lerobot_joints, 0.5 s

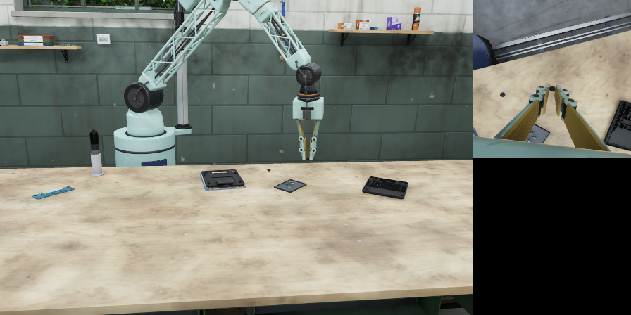R joints -41 39 103 7 36 80, 607 526 78, -2 8 -100, 71 70 5, 16. Torso joints 11. Base. Camera 1949 -576 580, -83 47 -29, 49 87 2
{"j1.pos": -40.5, "j2.pos": 38.8, "j3.pos": 103.1, "j4.pos": 7.0, "j5.pos": 36.0, "j6.pos": 80.1, "grip.pos": 9, "t1.pos": 10.8, "forward.pos": 0.0, "left.pos": 0.0, "turn_left.pos": 0.0}

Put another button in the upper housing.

{"j1.pos": -36.8, "j2.pos": 32.9, "j3.pos": 115.3, "j4.pos": 3.3, "j5.pos": 30.5, "j6.pos": 68.6, "grip.pos": 7, "t1.pos": 10.7, "forward.pos": 0.1, "left.pos": -0.1, "turn_left.pos": 0.0}
